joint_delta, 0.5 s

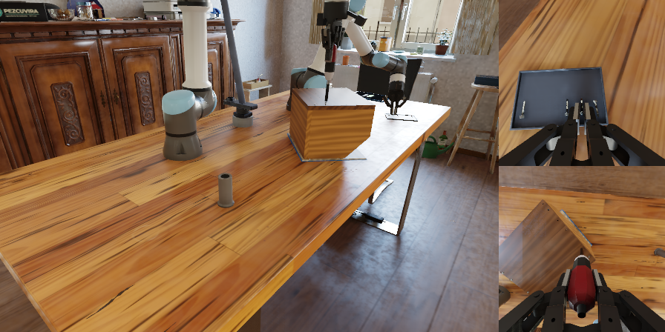R joints 20 2 84 86 90 16, 490 -126 375, 0 0 -100, 7 -100 0, 30. L joints -56 21 118 120 63 -127, 506 643 30, 22 -49 -84, -92 -39 -1, 6. Camera 989 -1130 489, -58 69 -43, 76 64 1

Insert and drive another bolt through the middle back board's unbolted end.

R500498517516500500490 L500500500500500500494
